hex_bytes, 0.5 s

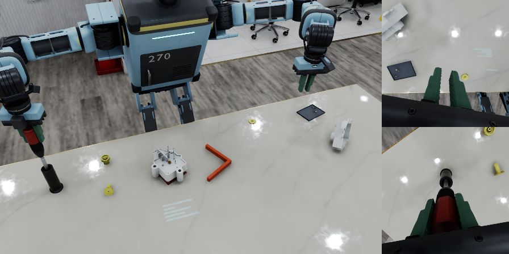R -497 660 686, -1 100 0, 100 1 5, 33. L 428 641 940, 0 100 0, -99 0 -10, 15. Camera 910, 0 67 75, 100 0 0

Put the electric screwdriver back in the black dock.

7FB802A41800800800D08800800800800800800DD1
